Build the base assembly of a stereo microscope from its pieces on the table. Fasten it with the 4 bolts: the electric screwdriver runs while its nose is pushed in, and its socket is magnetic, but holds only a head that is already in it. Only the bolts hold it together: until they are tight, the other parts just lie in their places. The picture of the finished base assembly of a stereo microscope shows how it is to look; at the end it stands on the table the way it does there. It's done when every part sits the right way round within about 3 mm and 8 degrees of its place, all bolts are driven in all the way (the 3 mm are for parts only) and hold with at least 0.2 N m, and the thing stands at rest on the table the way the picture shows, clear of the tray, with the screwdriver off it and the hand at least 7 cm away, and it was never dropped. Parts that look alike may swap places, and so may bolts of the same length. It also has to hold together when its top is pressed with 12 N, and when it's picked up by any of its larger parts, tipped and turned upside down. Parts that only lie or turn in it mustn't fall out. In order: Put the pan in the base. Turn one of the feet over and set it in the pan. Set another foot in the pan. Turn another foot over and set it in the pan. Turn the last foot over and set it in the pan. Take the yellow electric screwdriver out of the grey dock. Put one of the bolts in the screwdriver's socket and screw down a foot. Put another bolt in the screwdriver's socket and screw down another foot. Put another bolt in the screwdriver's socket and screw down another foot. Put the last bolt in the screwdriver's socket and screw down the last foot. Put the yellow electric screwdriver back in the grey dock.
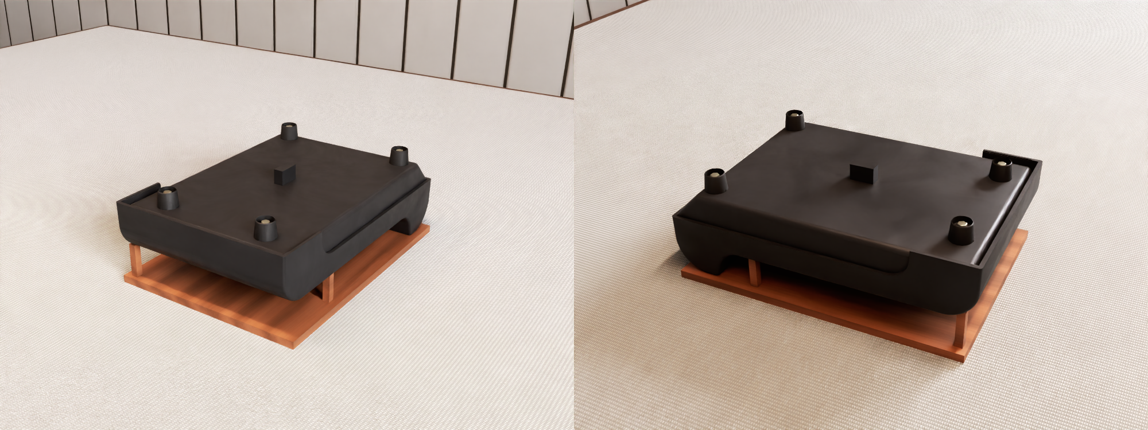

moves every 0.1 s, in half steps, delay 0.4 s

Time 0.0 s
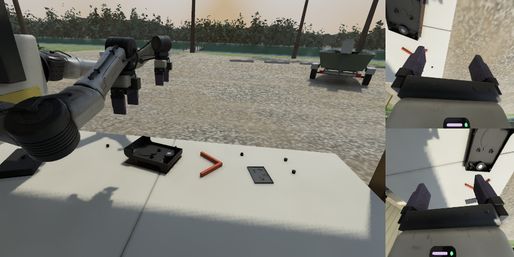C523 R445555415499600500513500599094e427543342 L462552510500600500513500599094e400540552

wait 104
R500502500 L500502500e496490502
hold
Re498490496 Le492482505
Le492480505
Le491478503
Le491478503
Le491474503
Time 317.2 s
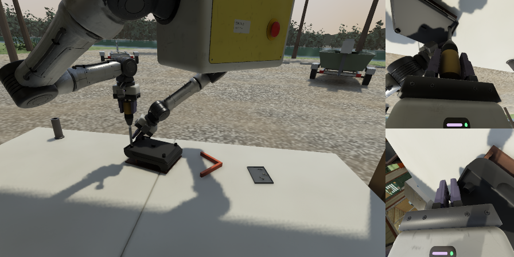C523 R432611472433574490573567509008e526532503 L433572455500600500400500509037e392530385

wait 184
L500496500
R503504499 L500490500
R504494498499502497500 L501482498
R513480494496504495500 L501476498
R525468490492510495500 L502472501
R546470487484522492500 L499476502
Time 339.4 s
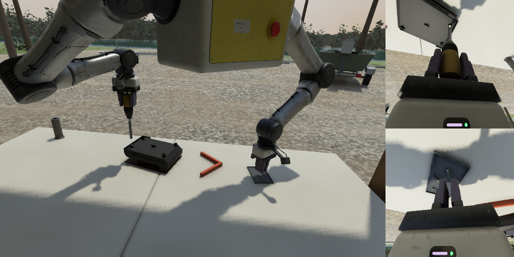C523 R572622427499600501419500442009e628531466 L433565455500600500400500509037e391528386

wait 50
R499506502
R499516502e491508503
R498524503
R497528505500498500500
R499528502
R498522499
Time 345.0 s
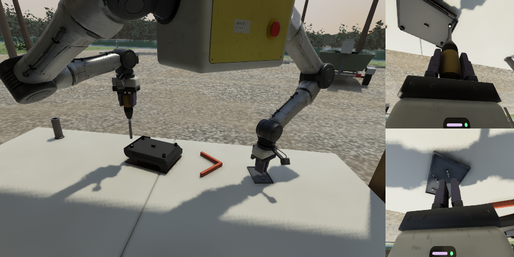C523 R572623427499600501419500442009e628531466 L433565455500600500400500509037e391528386

R500512500
R499506502
hold
hold
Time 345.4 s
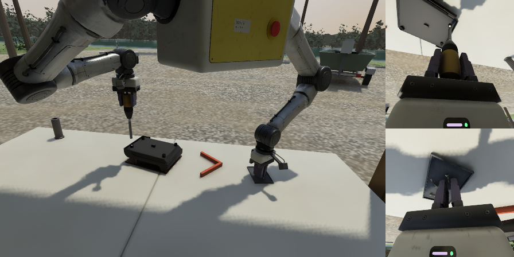C523 R572628427499600501419500441009e626534466 L433565455500600500400500509037e391528386

R500502500500500500491
hold
hold
hold
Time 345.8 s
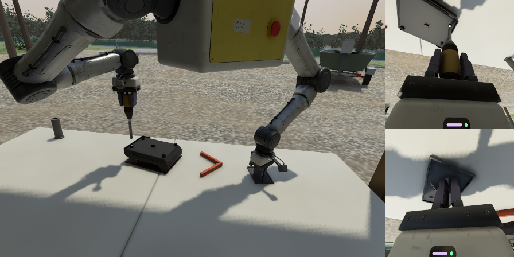C523 R572630428499600501419500441009e625535465 L433565455500600500400500509037e391528386

hold
hold
hold
hold
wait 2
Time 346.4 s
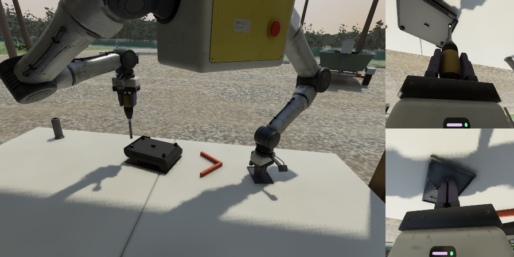C523 R572630428499600501419500441002e625535465 L433565455500600500400500509037e391528386

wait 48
R497496501 L506494502500504500500
R497488501 L517488504500510500500
R490476508493504503500 L536478511500520500500
R476466518485510505500 L556472517500530500500
R457464534474520507500 L571470523500538500500e511476567
R437466545462528511500 L582470525500544500500e514466578
R424470551455530511500 L583472526501544498500e519460584
R421474556451532509500 L586476525501544498500e526462581
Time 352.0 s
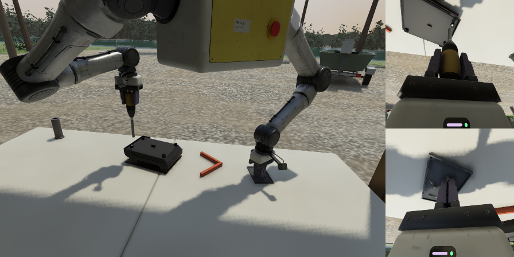C523 R571627428498600498419498442002e626533467 L437563456500600500402500518037e392528390

R421476556450532508500 L583478523500542500500
R423478555452528504500 L578480523500540500500
R425480553453526503500 L577482521501540498500
R421480551451526499500e462522518 L577480521501540498500
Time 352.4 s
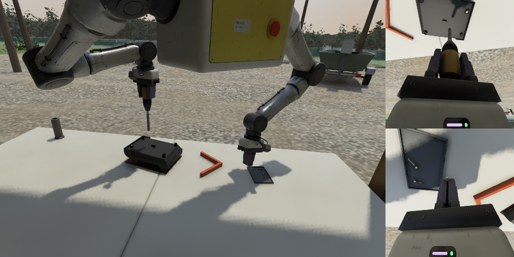C523 R559620437490596474410480461002e623529478 L454557461500600500412500547037e395521406

R419478555447524497500 L580482524500542500500
R416476555446524496500 L585484524500544500500
R414476559442522493500 L586486525500542500500
R411476556442520491500 L577492521500538500500
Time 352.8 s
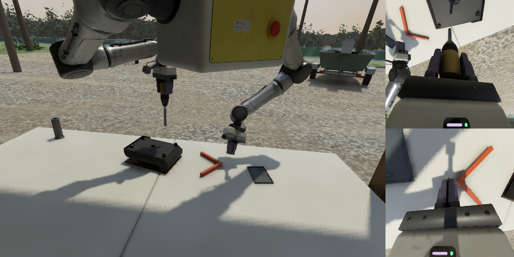C523 R542615449477581445406468492002e615528489 L472553466500600500431500573037e405518421

R410474554442516491500 L561500516500532500500
R416476548444512490500 L538508511501520498500
R423480541452508490500 L520512506501510498500
R443486525465506491500 L508510503500504500500
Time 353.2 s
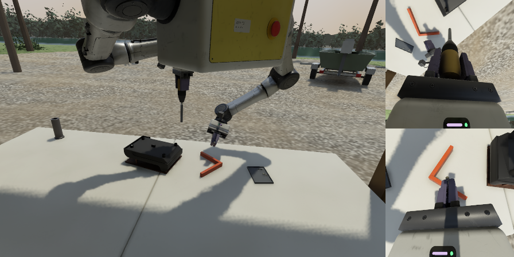C523 R523610461468554422406475521002e603536491 L491550472500600500458500591037e419515435

R465492513480504494500 L503506499
R487498506491502496500
L500500500
hold
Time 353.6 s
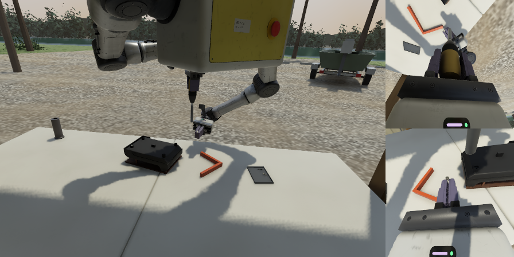C523 R505605473463521410407494537002e583546492 L500551474501600500474500597037e427514440

R501500498
hold
hold
hold
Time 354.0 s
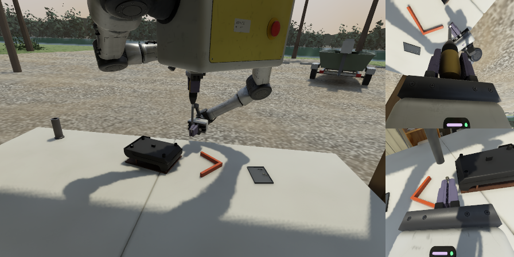C523 R500604474461513409408501539002e578548491 L500552474500600500475500597037e427515440

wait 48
L500500500
L500508500
L498520499
L498526499
L500526500
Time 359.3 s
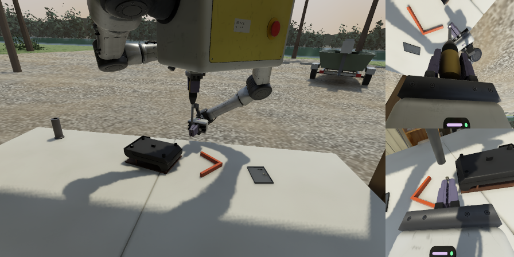C523 R500604474461513409408501539002e578548491 L500553474500600500475500597037e427515440

L502518501
L502508501
hold
L498498503
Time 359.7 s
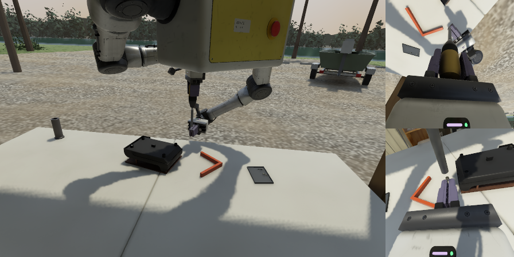C523 R500604474461513409408501539002e578548491 L500557474500600500475500597037e427516439

L494498501
L495500497
L501500496
L504500498
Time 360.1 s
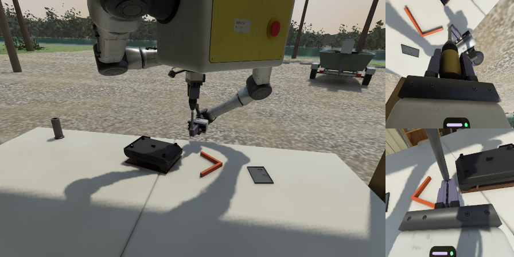C523 R500604474461513409408501539002e578548491 L501559474500600500475500597037e428518438

hold
L503500502
L499500504
L498500503
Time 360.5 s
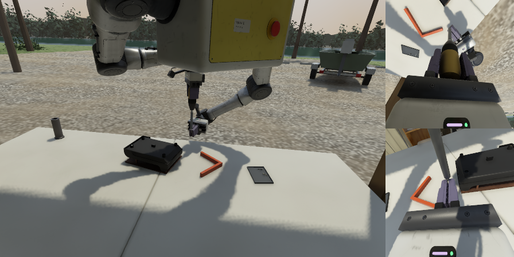C523 R500604474462513409408501539002e578548491 L500559474500600500475500597037e427518438

L494500501
L497500498
L499500497
L502500497
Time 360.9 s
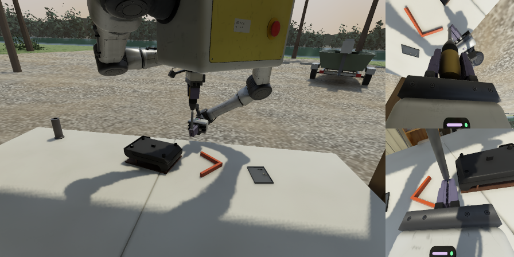C523 R500604474461513409408501539002e578548491 L500560474500600500475500597037e428518438

L503500499
L503500502
L501500503
L498500503
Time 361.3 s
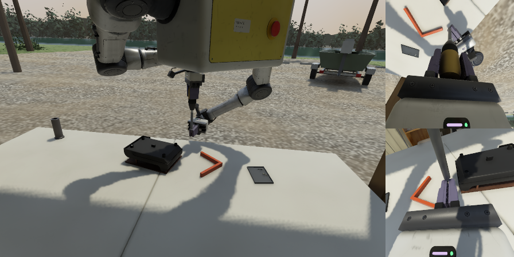C523 R500604474462513409408501539002e578548491 L500560474501600500475500597037e427518438

hold
hold
hold
hold
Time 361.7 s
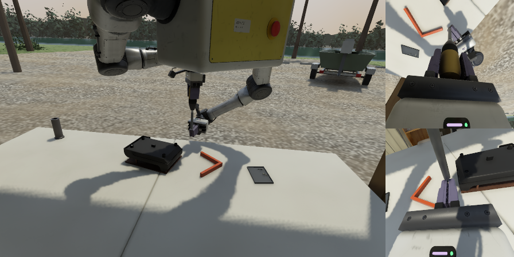C523 R500604474462513409408501539002e578548491 L500560474500600500475500597037e428518438

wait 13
L500500500500504500500
L500500500500526500500
L501500498500552500500
L501500498500574500500
L499498497500586500500
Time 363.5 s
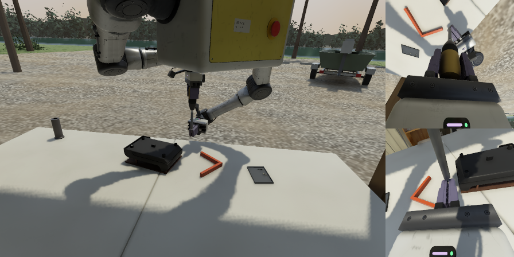C523 R500604474461513409408501539002e578548491 L500560474500600500475500597037e427518438

L498498499500590500500
L500500500500592500500
L500500500500586500500
R500498500499498502500 L501500498500576500500
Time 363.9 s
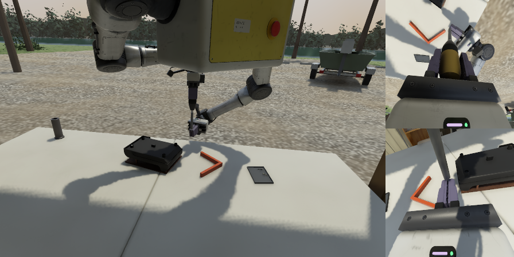C523 R500604474461513409408501539002e578548491 L500560474500600500510500599037e426514440

L498500499500548500500
R499498502500500500500 L500500500500518500500
hold
hold
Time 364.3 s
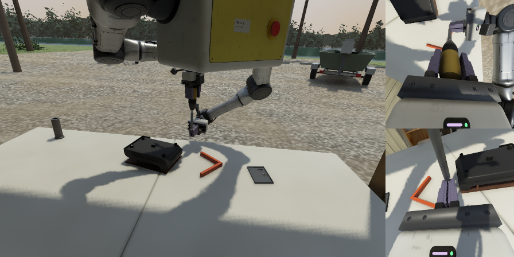C523 R500604474461513409408501539001e578548491 L500560474501600500570500571037e425508442

hold
hold
hold
hold
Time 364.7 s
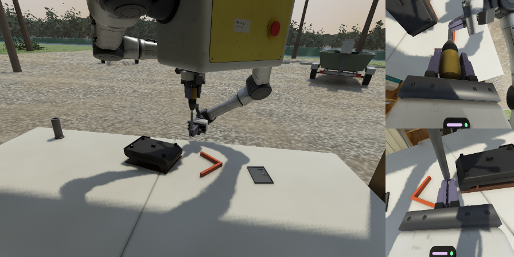C523 R500604474462513408408500538002e578548491 L500560474500600500584500554037e425506442

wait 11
L500500500498490499500
L500500500498464499500
L500500500500438500500
L500500500500420500500
L500500500498410499500
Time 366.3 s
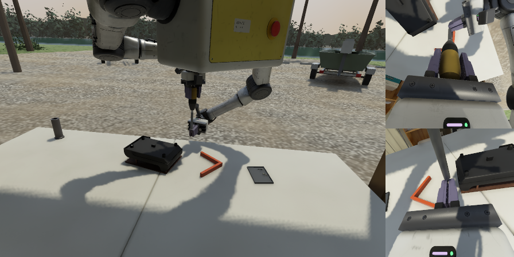C523 R500604474462513408408500538002e578548491 L500560474500600500584500555037e425506442

L500500500498408499500
L500500500500412500500
L502500501500418500500e505522492
L501498503498434499500
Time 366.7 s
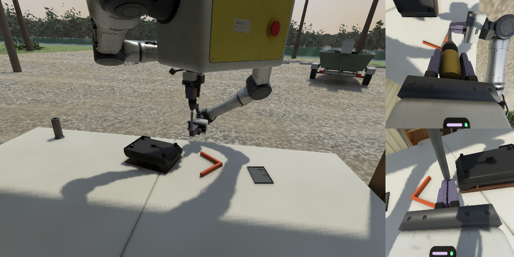C523 R500604474462513408408500538001e578548491 L500560474500600500547500588037e425510441

L501498503498464499500
L500498500
hold
hold
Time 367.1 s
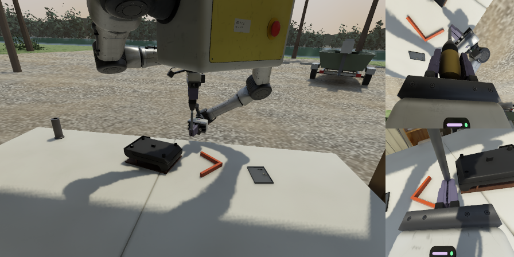C523 R500604474462513408408500538002e578548491 L500560474500600500484500599037e427516439

hold
hold
hold
hold
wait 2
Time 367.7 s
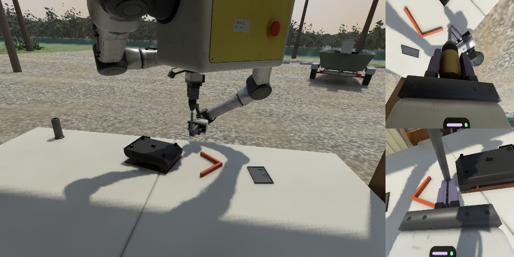C523 R500604474462513408408500538002e578548491 L500560474500600500475500597037e427518438

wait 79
R500502500500500500514
R500502500500500500510
hold
hold
R501500503
R503502507 L500496500
R502504516503500499500 L498492499500496500500
R494506524507500497500 L493488496500492500500
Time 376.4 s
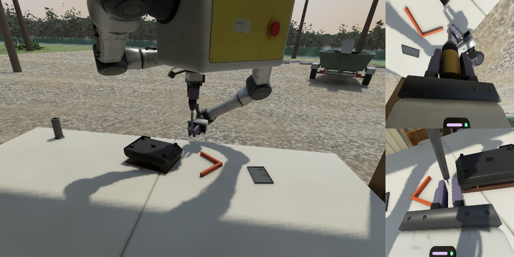C523 R500604474462513408408500538016e578549491 L500560474501600500475500597037e427518438

R479506529513500494500 L483486489500482500500
R454504527524500489500 L467488478502466501500
R429502521533500486504 L454496468500452500500
R411498511540500486500 L444506461500442500500
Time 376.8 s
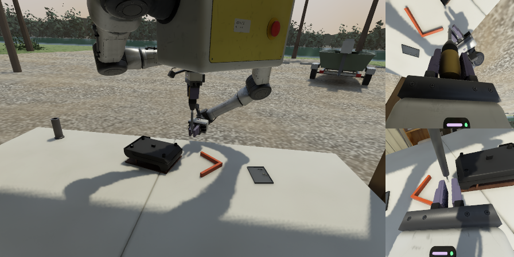C523 R501605476462513409408500538012e577548492 L500559474501600500474500596037e427517438

R403496506544500483500 L444516461499440502500
R402494503545500482500e435476534 L453524467499448502500
R402494503545500482500 L466528475500460500500
R402494503545500482500 L480530487500476500500
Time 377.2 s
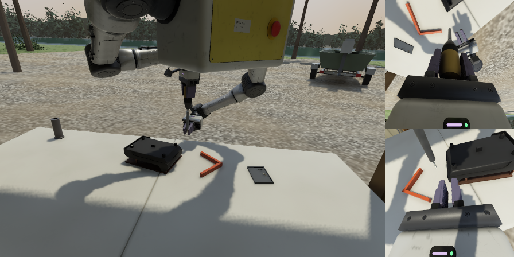C523 R491606481464531412408501538012e571546496 L494557469501600500451500587037e421520433

R406500501543500482494 L492528495498490499500
R412506500540502483500 L498518499498496499500
R423514500536502485500 L500508500
R445526500528500490500 L500502500
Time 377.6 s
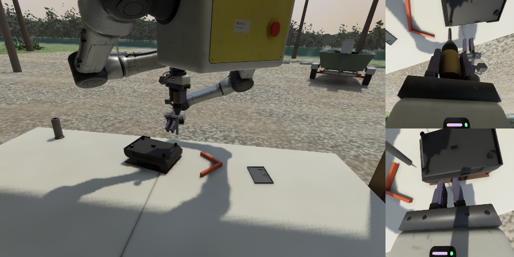C523 R470605482471563428407500538016e557542502 L483563462500600500421500562037e413526423

R468534501518500495500
R488534500507500497500
R500528500 L502498501
R503522499
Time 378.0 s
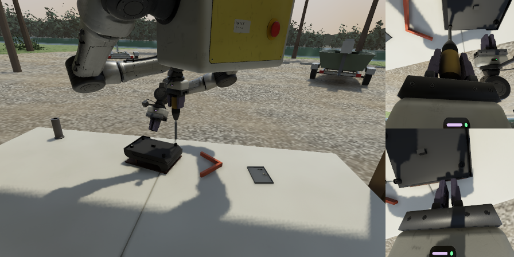C523 R451606482480585450408501538009e536537502 L482567461500600500418501558037e413529420

R503516499
R503512499
R504514498
hold
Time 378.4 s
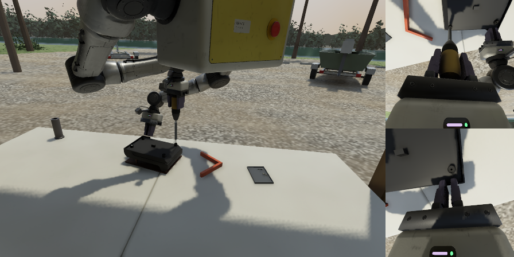C523 R446613482483589457408501538009e529539498 L482567461500600500418501558037e413529420

hold
hold
hold
hold
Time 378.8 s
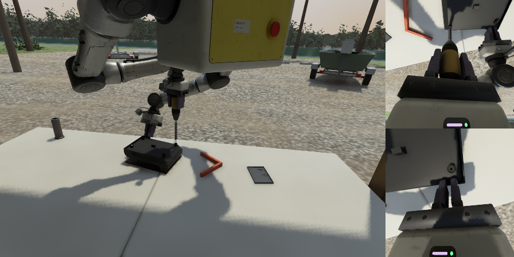C523 R446614482482588456408500538009e529539498 L482568462500600500418501558037e413529420

hold
hold
hold
hold
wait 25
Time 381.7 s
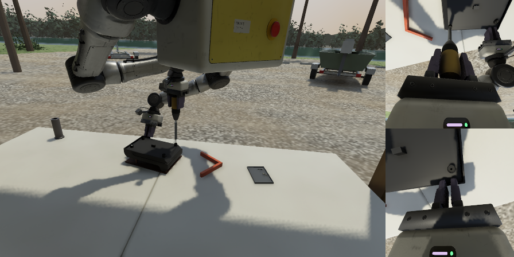C523 R446614482482588456408500538009e529539498 L482567462500600500418501558037e413529420

hold
hold
hold
hold
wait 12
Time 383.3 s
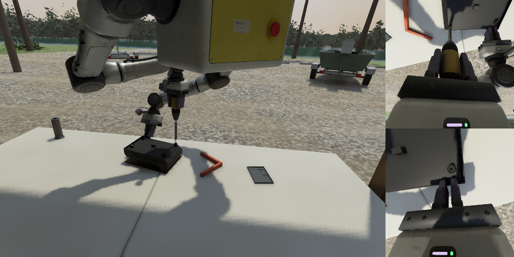C523 R446614482482588456408500538009e529539498 L482567462500600500418501558037e413529420

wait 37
L500500500
L500502500
L498506499
L497508501
L497508501
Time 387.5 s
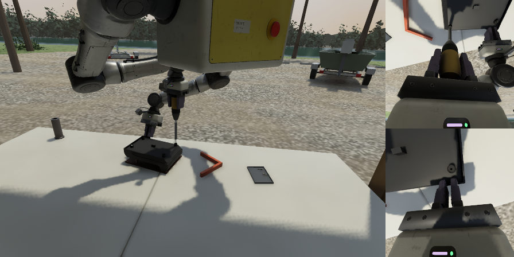C523 R446614482482588456408500538009e529539498 L482567462500600500418501558037e413529420

L500508500
L501506498
hold
hold
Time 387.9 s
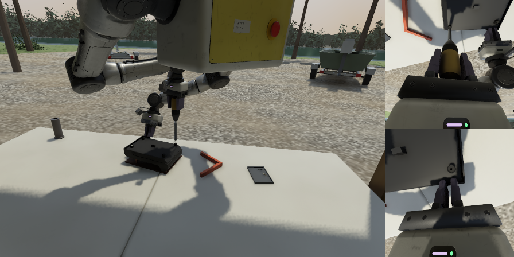C523 R446614482482588456408500538009e529539498 L482569462500600500418501558037e412529420

hold
hold
hold
hold
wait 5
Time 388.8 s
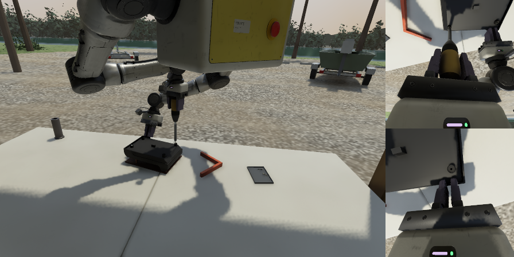C523 R446614482482588456408500538009e529539498 L482570462500600500418500558037e413530419

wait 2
L501500498
L502496497
L502496497
L501496498
L500500500
L501502498
L501504498
hold
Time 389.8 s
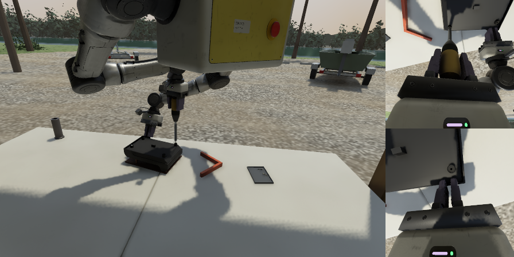C523 R446614482482588456408500538009e529539498 L482569462500600500418501558037e413530419

hold
hold
hold
hold
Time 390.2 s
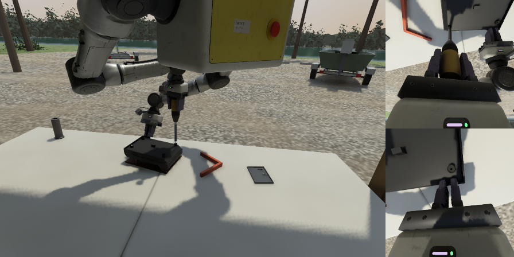C523 R446614482482588456408500538009e529539498 L482570462500600500418501558037e413530419

hold
hold
hold
hold
L501500498
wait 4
L500500500
L500504500
L498506499
L498506499
L500506500
L501502498
hold
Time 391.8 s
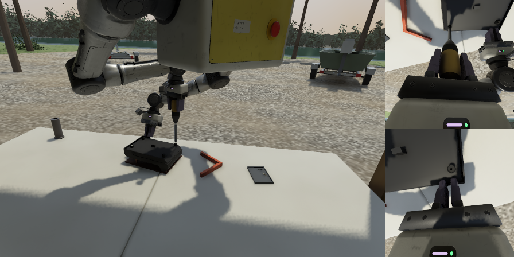C523 R446614482482588456408500538009e529539498 L482571462500600500418501558037e413530419

hold
hold
hold
hold
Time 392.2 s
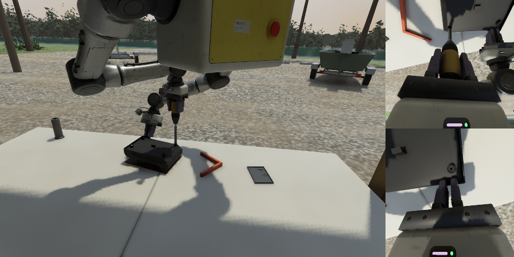C523 R446614482482588456408500538009e529539498 L482572462500600500418501558037e413531419

hold
hold
hold
hold
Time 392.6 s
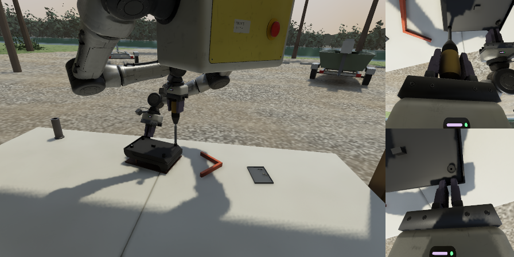C523 R446614482482588456408500538009e529539498 L482572462500600500418501558037e413531419

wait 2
L501506498
L499512497
L498512499
L497514498
L495510497
L497508493
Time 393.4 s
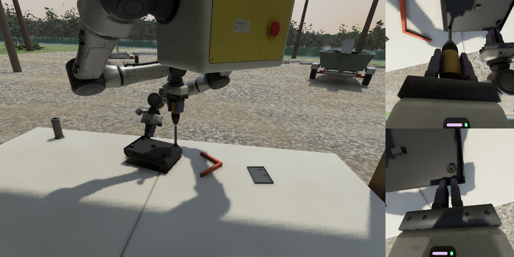C523 R446614482482588456408500538009e529539498 L482573462500600500418501558037e413531419

L500508493
L502508494
L503508495
L505508496
